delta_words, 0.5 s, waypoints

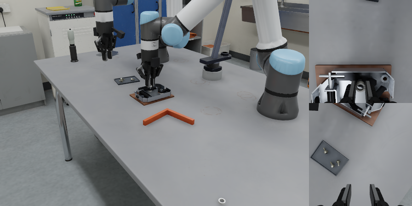R -217 336 1203, 0 100 1, -46 0 -89, 32. L -23 441 1134, 0 100 0, 84 0 55, 16. Camera 498, 0 44 90, 100 1 0

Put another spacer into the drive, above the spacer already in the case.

R right 0 L down 5 close 9
